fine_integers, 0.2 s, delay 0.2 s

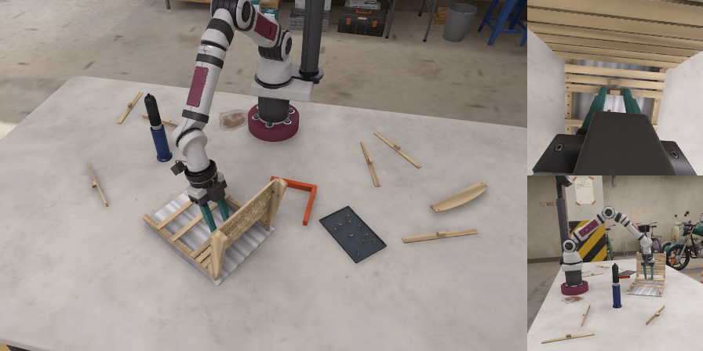R 479 -33 51, 13 22 -97, 89 -47 1, 31. Camera 993 191 765, -69 -16 -70, -22 98 -1
47945,-3313,5079,-25627,-15498,-3409,3125

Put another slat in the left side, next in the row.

47841,-3288,5465,-25553,-15610,-3396,2620
